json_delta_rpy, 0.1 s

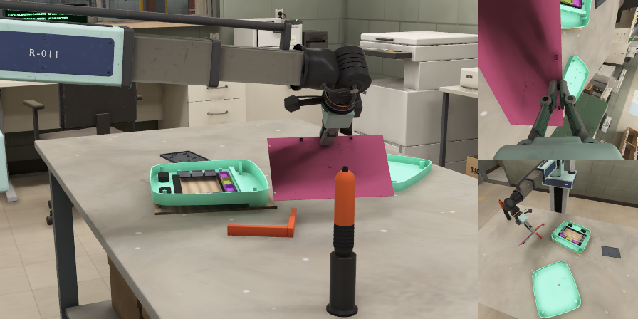R 812 50 177, 22 70 -68, 21 64 73, 5. Base. Camera 58 -1190 473, 39 89 -23, 91 -41 -1

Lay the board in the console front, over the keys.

{"arm": {"position": {"x": -8.4, "y": 14.9, "z": -0.8}, "rotation": {"roll": 0.1, "pitch": 0.0, "yaw": 4.1}, "grip": 0.00}}
